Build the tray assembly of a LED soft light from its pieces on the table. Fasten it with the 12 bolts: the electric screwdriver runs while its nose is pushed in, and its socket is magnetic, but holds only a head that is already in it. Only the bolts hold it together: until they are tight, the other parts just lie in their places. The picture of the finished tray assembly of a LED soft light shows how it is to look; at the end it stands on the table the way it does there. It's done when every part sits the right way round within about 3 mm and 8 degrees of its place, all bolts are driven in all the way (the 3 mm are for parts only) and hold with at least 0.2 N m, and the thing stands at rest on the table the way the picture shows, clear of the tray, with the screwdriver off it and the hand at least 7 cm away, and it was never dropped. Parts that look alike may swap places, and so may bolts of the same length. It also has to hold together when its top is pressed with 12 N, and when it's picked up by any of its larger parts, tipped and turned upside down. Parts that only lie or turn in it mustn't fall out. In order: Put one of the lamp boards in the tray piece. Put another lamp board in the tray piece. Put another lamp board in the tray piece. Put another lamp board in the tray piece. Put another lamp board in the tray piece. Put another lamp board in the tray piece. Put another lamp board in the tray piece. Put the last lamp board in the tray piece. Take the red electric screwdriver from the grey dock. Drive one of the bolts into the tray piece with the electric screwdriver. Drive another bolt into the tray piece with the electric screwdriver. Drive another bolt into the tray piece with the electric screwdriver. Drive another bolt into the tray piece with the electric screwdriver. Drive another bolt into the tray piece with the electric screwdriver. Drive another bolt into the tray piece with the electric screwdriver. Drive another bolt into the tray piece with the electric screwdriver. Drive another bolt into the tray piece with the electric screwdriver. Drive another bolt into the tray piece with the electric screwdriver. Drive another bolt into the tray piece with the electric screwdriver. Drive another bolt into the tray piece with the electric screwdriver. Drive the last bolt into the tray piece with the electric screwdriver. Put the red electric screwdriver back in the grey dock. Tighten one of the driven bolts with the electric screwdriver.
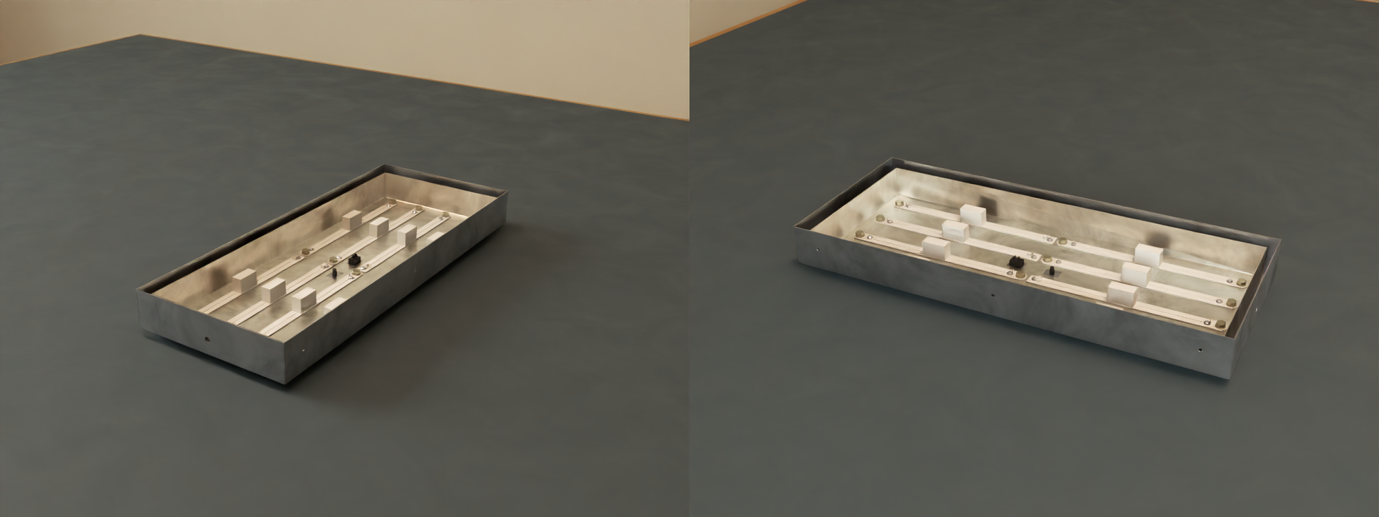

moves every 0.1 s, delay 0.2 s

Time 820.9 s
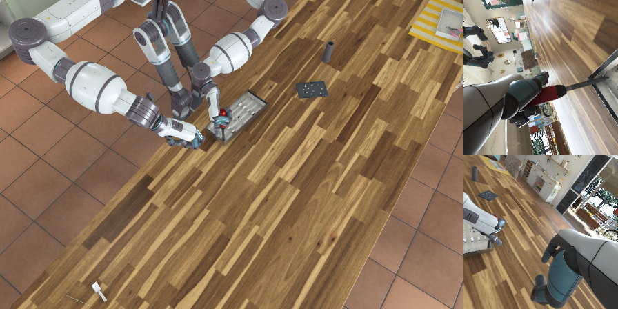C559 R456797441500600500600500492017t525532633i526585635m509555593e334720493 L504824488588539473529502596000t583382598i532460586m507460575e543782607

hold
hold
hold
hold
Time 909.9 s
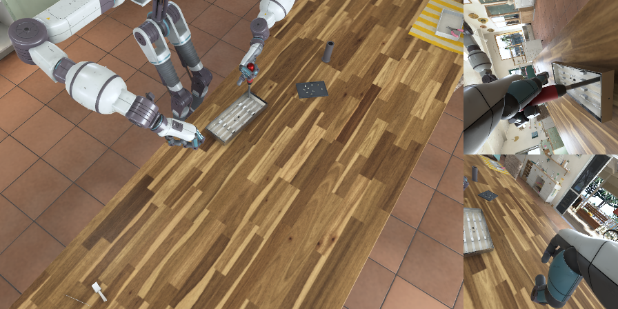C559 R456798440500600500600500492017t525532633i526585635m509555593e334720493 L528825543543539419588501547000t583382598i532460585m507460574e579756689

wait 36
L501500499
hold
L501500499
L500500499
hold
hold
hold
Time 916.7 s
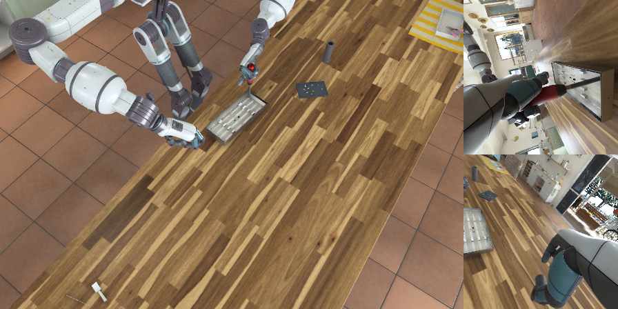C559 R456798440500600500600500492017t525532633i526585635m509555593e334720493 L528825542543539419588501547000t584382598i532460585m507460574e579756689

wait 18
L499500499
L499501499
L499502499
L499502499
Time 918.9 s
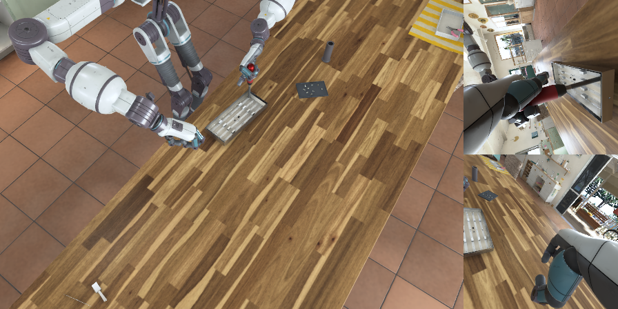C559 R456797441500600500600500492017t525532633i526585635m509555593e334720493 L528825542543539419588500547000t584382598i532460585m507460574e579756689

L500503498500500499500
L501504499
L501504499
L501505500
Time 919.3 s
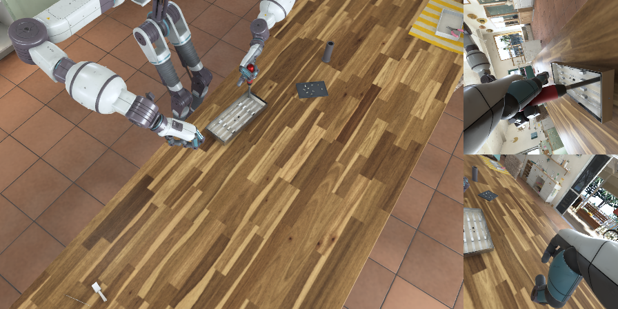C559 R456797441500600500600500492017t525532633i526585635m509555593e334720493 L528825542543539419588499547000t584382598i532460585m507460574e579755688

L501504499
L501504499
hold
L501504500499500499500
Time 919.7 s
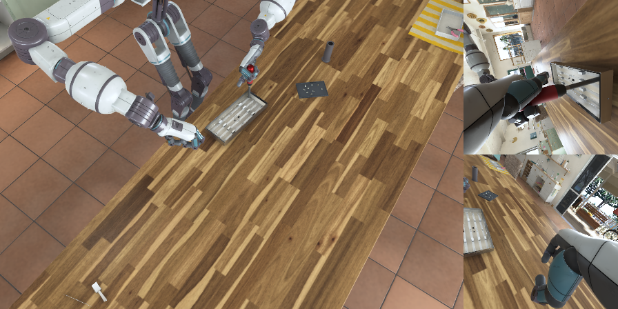C559 R456797441500600500600500492017t525532633i526585635m509555593e334720493 L528826542543540419588499547000t584382598i532460585m507460574e579755687

hold
hold
L501504500
hold
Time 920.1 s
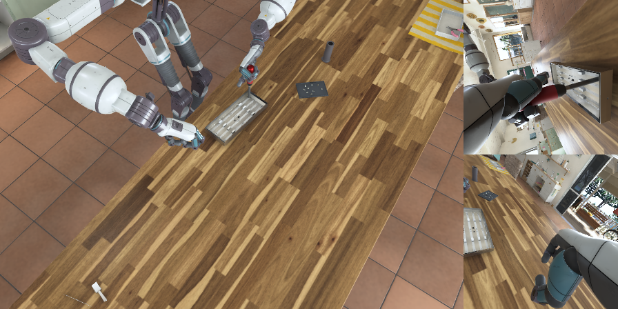C559 R456798441500600500600500492017t525532633i526585635m509555593e334720493 L528826542543540419588499547000t584382598i532460585m507460574e580755687

L500504500
hold
hold
hold
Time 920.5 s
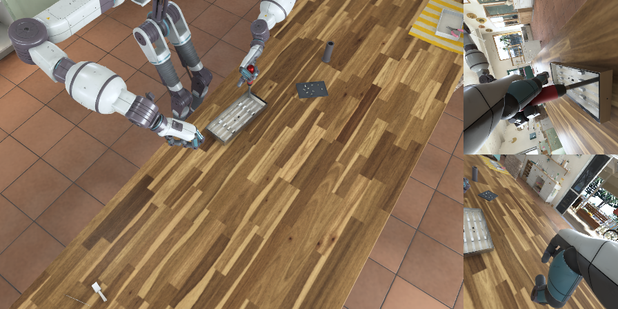C559 R456797441500600500600500492017t525532633i526585635m509555593e334720493 L528827542543540419588499547000t584382598i532460585m507460573e580755687

L501504500
hold
hold
hold
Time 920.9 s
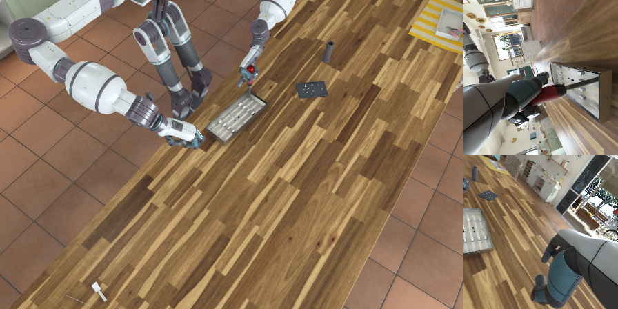C559 R456797441500600500600500492017t525532633i526585635m509555593e334720493 L528827542543540419588499547000t584382598i532460585m507460573e580755687

hold
hold
L500504500
hold
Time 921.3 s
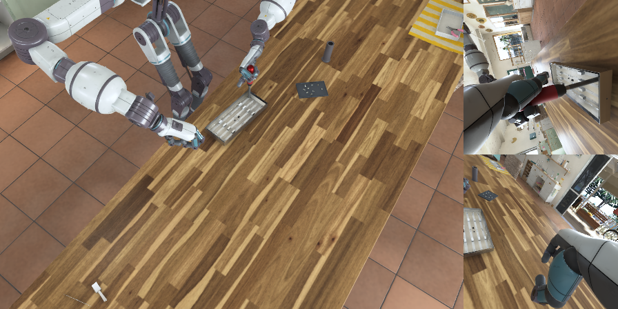C559 R456797441500600500600500492017t525532633i526585635m509555593e334720493 L528827542543540419588499547000t584382598i532460585m507460573e580755687

hold
L501504500
hold
hold
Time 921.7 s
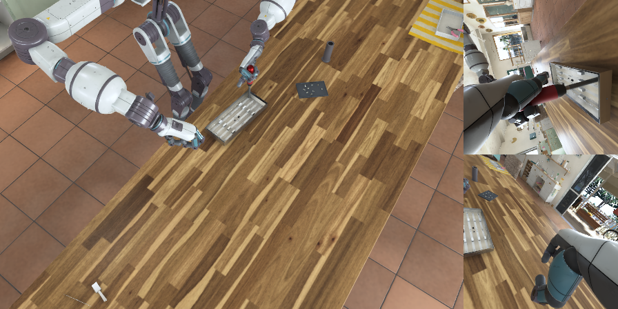C559 R456797441500600500600500492017t525532633i526585635m509555593e334720493 L528827542543540419588499547000t584382598i532460585m507460573e579755687

hold
hold
hold
hold
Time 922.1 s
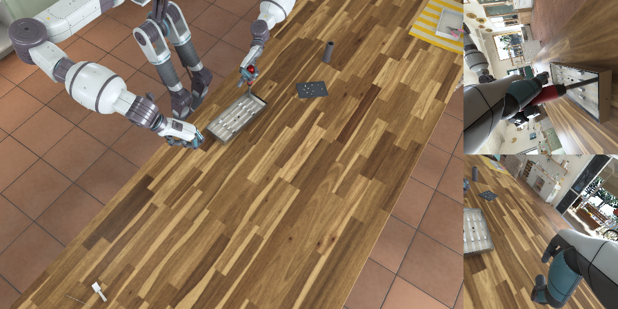C559 R456797441500600500600500492017t525532633i526585635m509555593e334720493 L528827542543540419588499547000t584382598i532460585m507460573e579755687

hold
hold
hold
L500504500
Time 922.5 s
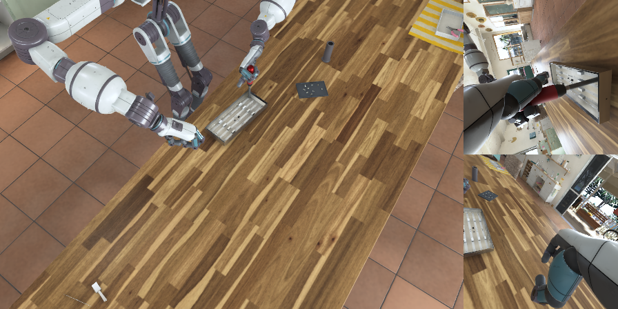C559 R456797441500600500600500492017t525532633i526585635m509555593e334720493 L528827542543540419588499547000t584382598i532460584m507460573e579755687

hold
hold
hold
hold
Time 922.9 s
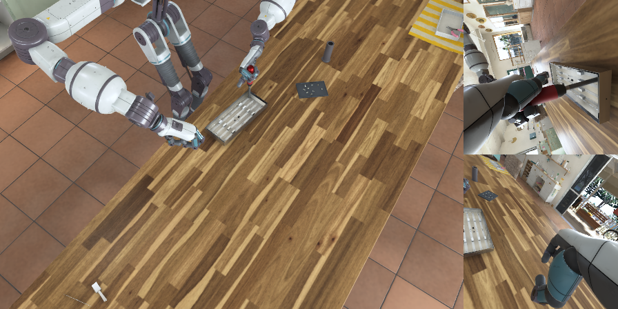C559 R456797441500600500600500492017t525532633i526585635m509555593e334720493 L528827542543540419588499547000t584382598i532460584m507460573e579756687

hold
hold
hold
L498502496501500499500
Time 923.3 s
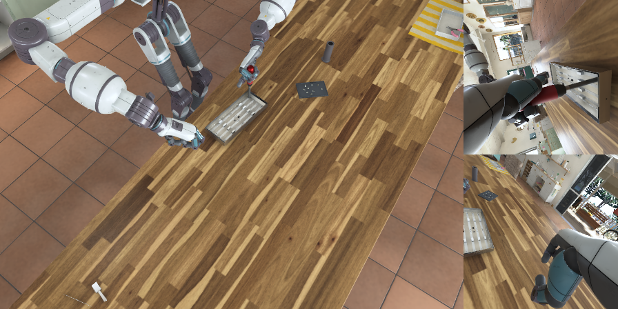C559 R456797441500600500600500492017t525532633i526585635m509555593e334720493 L528827541543540419588499547000t584382598i532460584m507460573e579756687

L495500492505500497500
L493501484510500495500e508464452
L491506477515500494500
L490510474518500493500
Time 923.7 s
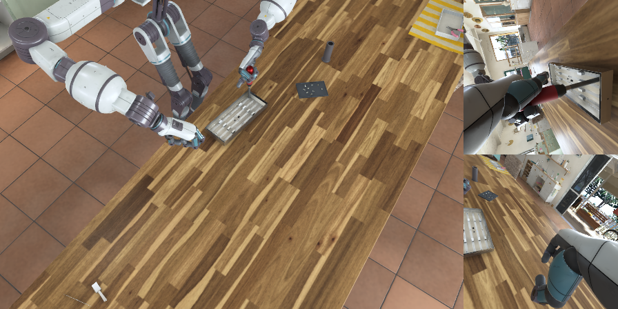C559 R456797441500600500600500492017t525532633i526585635m509555593e334720493 L527827540544544421588495546000t584382598i532460584m507460573e581751681

L490511474519500492500e488437411
L490514476519499493500e480448417
L492514478518499494500
L495508484513499496500
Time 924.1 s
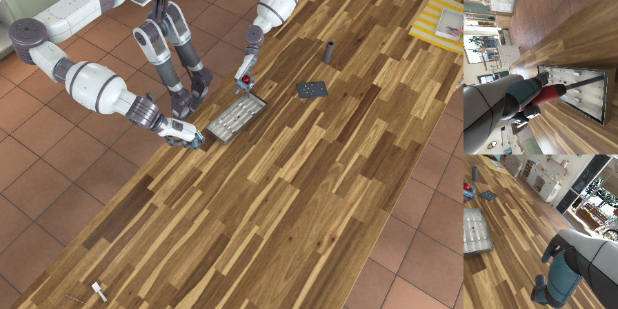C559 R456797440500600500600500492017t525532633i526585635m509555593e334720493 L523831530548557433587475542000t584382598i532460584m507460573e581728650

L497498490
L498492495
L499487496
L499487496500500500500
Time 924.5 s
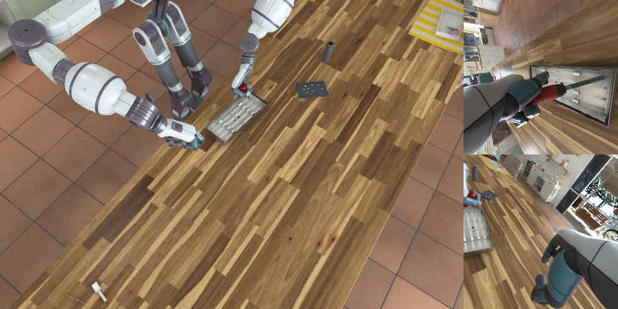C559 R456798440500600500600500492017t525532633i526585635m509555593e334720493 L521834524552563443585465538000t584382598i532460585m507460573e572713627

L498490496e499495500
L498494497
L499497499
hold
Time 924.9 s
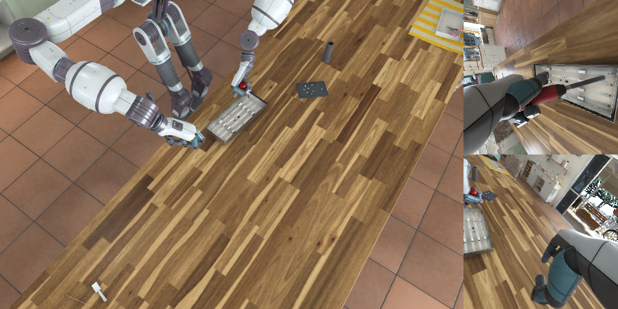C559 R456797440500600500600500492017t525532633i526585635m509555593e334720493 L521829522552563443585465538000t584382598i532460585m507460573e571709626

hold
hold
hold
hold
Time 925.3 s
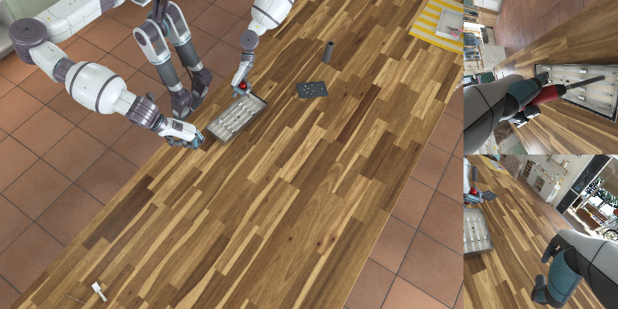C559 R457797441500600500600500492017t525532633i526585635m509555593e333720493 L521828522552563442585465538000t584382598i532460585m507460573e571709627

hold
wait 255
L500498500
L500493500
L504487501
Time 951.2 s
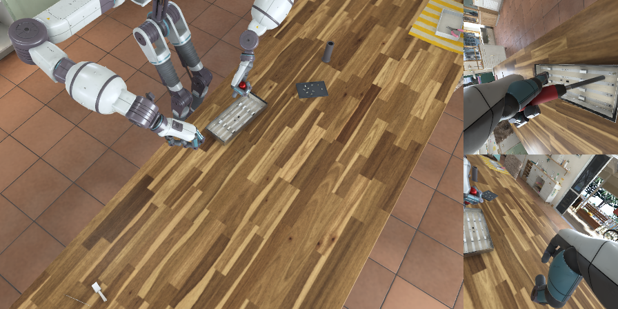C559 R456798440500600500600500492017t525532633i526585635m509555593e333720493 L521829522552563442585465538000t584382598i532460585m507460573e571709627

L517480504500499500500
L532476507498497500500
L544478512496494499500
L550482517494491499500
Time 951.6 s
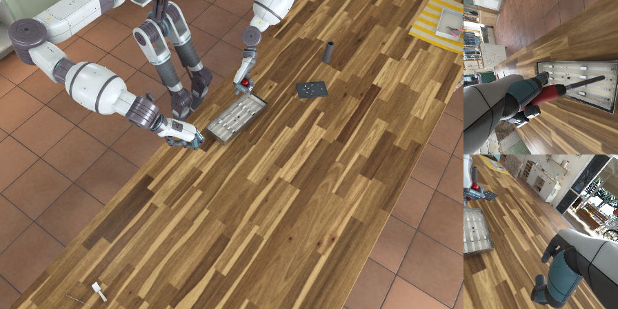C559 R456798440501600500600499492017t525532633i526585635m509555593e333720493 L525822523553562443585464540000t584382598i532460585m507460573e572704629

L552486519492489499500
L550488520491487499500e518525557
L549490522490486498500e514528556
L548490523490486498500
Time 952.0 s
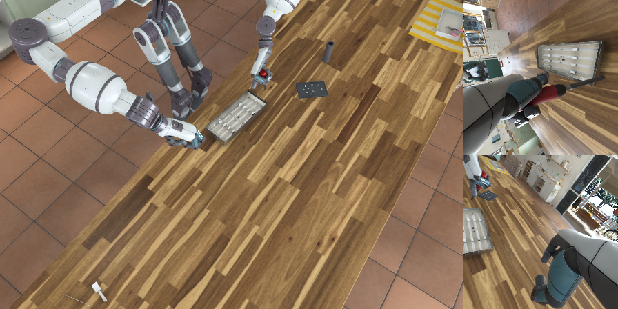C559 R457798441500600500600500492017t525532633i526585635m509555593e333720493 L546815530561556444578468554000t584382598i532460585m507460573e579706649

L549493523490486499500e508530553
L550495523491486500500
L551497523491486500500e501529546
L551496523490486500500e498526543
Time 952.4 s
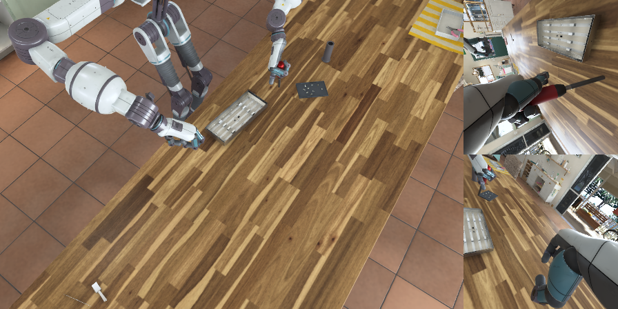C559 R456798440500600500600500492017t525532633i526585635m509555593e333720493 L567812540573548451565476572000t584382598i532460585m507460573e583717671

L550500524491485501500
L549502524491485501500e496526534
L550503523491486501500
L549508523492487502500e495522526
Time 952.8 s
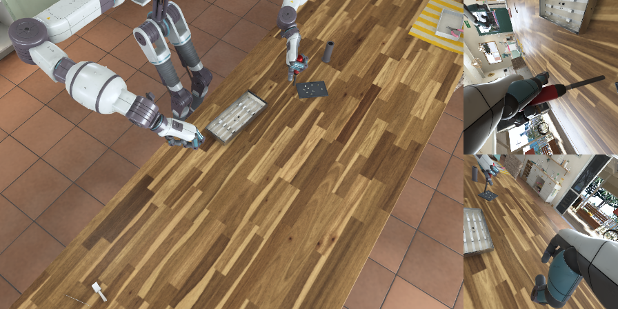C559 R456798441500600500600500492017t525532633i526585635m509555593e334720493 L589811550582543462548487587000t584382598i532460585m507460573e583728689

L546513520494490502500
L539517515496493501500e496517512
L528518510498496500500
L516519505499498500500
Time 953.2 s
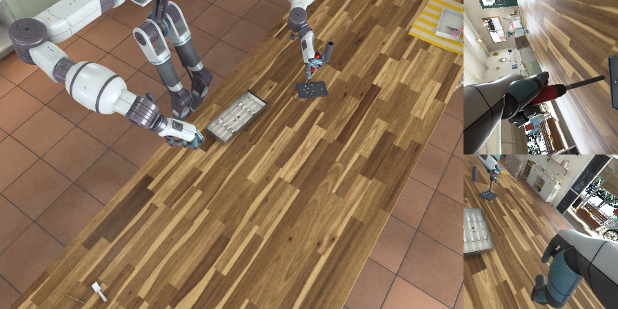C559 R457798441500600500600500492017t525532633i526585635m509555593e334720493 L609815560586542472532497595000t584382598i532460585m507460573e581737700

L506515501
L502509500
Le500501499
L499501500500500501500
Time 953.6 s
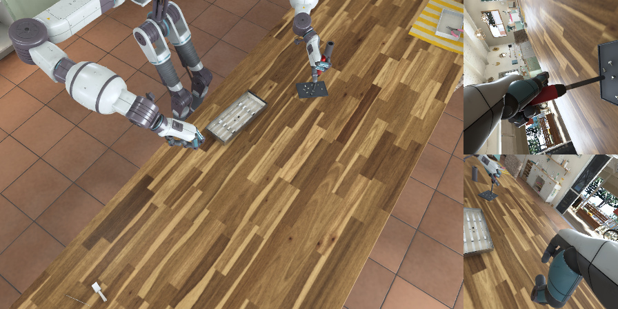C559 R457798440500600500600500492017t525532633i526585635m509555593e334720493 L616822562587541474530499596000t584382598i532460585m507460573e580744702

hold
hold
hold
hold
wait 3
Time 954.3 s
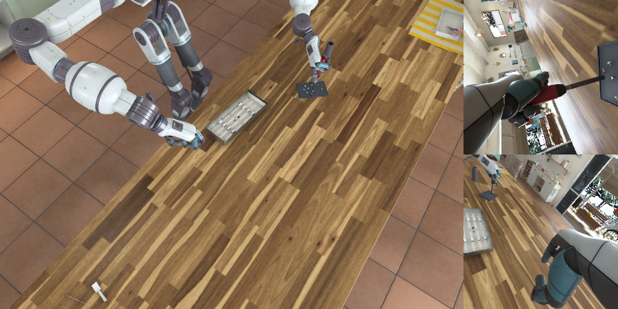C559 R456798440500600500600500492017t525532633i526585635m509555593e334720493 L616822562587541474530499596000t584382598i532460585m507460573e580744702

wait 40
L499502500
L499505500
L499508499e500504497
L499508499
L499507499
L499504501
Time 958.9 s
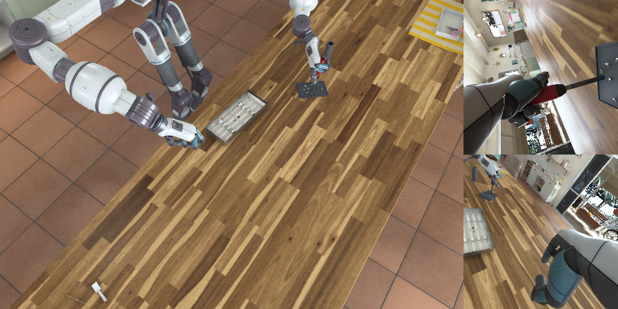C559 R456798440500600500600500492017t525532633i526585635m509555593e334720493 L615825561587541474530499596000t584382598i532460585m507460573e580746701

L500502502
L501501503
L502500504
L502499504
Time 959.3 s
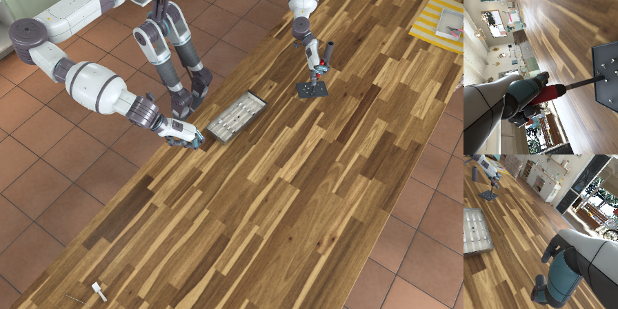C559 R457798440500600500600500492017t525532633i526585635m509555593e334720493 L615827562587541474530499596000t584382598i532460585m507460573e579747701

L502499504e499497503
L502499504
L502499504
L502501504500500501500
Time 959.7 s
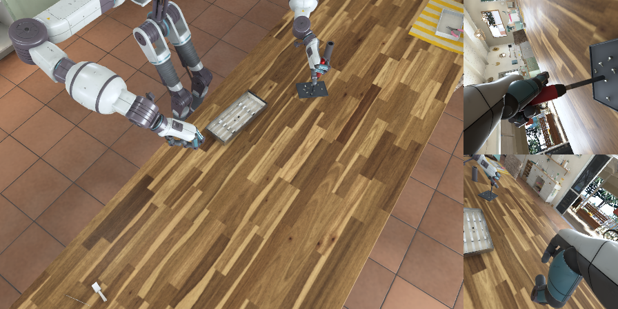C559 R456798440500600500600500492017t525532633i526585635m509555593e334720493 L616827563587541474530499596000t584382598i532460585m507460573e579747702

L502499503
L502498502
L500497500
L500495499
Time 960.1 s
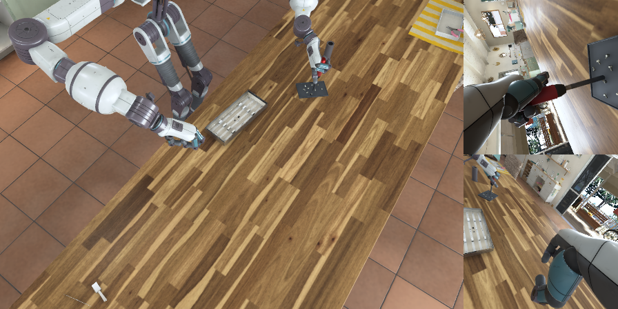C559 R456798440500600500600500492017t525532633i526585635m509555593e334719493 L617827565587541473530499596000t584382598i532460585m507460573e579747704

L501491500e502492500
L504489501
L505490501
L505491501
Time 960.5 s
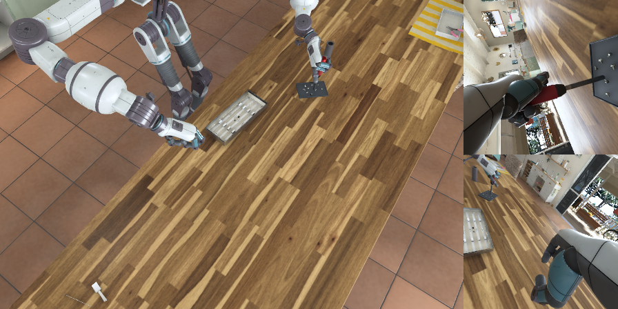C559 R456798440500600500600500492017t525532633i526585635m509555593e334720493 L618825565587541473530499596000t584382598i532460585m507460573e579745704

L503496501
hold
hold
hold
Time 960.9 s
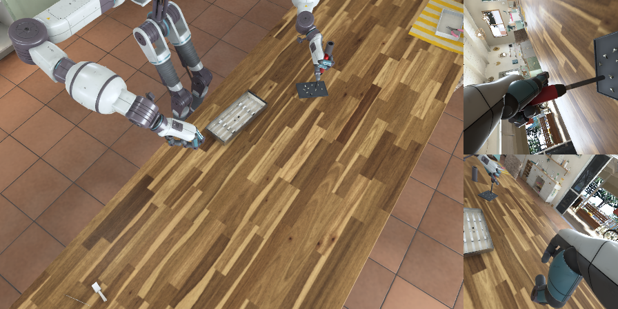C559 R456797441500600500600500492017t525532633i526585635m509555593e334720493 L620822565587541473529499596000t584382598i532460585m507460573e579743705

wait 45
L501497499501498501500
L503494498503495503500
L509494498506488506500
L517499499510479511500e510471461
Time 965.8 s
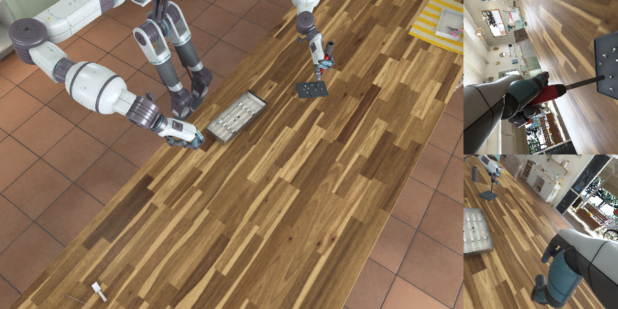C559 R456798441500600500600500492017t525532633i526585635m509555593e334720493 L620822565587541474529499596000t584382598i532460585m507460573e579743704

L522503503511473515500
L525506508509471518500e506476460
L525509518505470520500
L524510527501470521500
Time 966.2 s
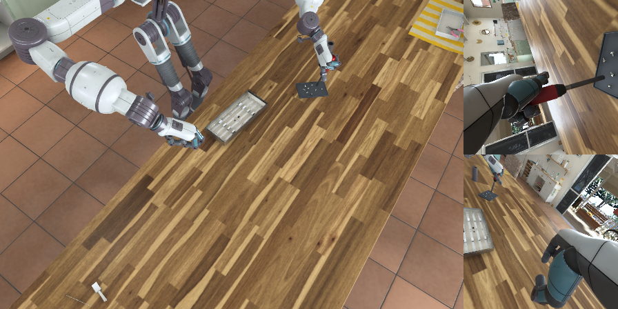C559 R456798441500600500600500492017t525532633i526585635m509555593e333720493 L626822566584554501505490599000t584382598i532460585m507460573e583734692

L520514534497470521500e500500500
L515517539493471519500
L508520542490471517500e497510522
L500523545488471515500
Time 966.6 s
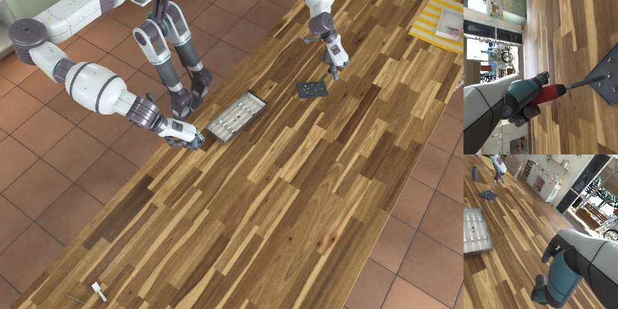C559 R456798440500600500600500492017t525532633i526585635m509555593e334720493 L635828578558574534467484593000t584382598i532460585m507460573e583731686

L492523545485471512500
L484525545483472509500e491518544
L478525541481472505500
L472526535481471503500
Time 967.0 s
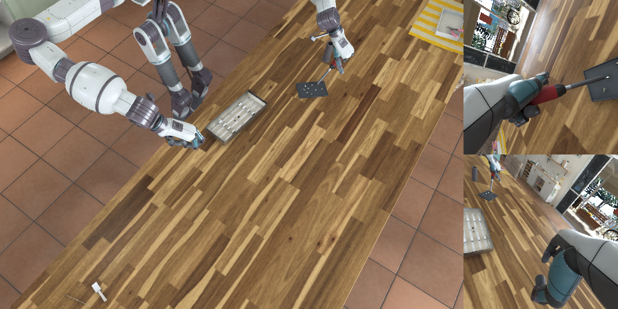C559 R457798440500600500600500492017t525532633i526585635m509555593e333719493 L634838596525589537435488575000t584382598i532460585m507460573e581737698

L468527529482473500500e486522533
L468528522484476498500
L476523513489483498500
L489516505495492499500
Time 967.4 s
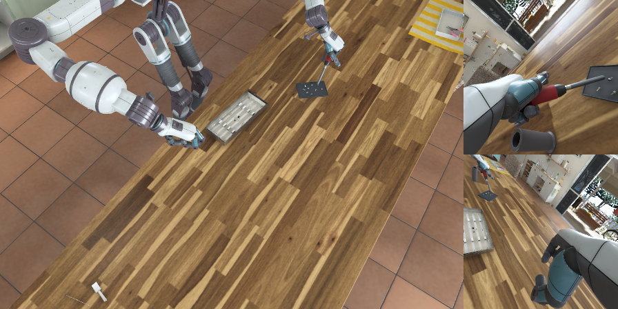C559 R456797441500600500600500492017t525532633i526585635m509555593e333720493 L622849610510598518410501544000t584382598i532460585m507460573e576745715

L498506500
hold
L499500500
hold
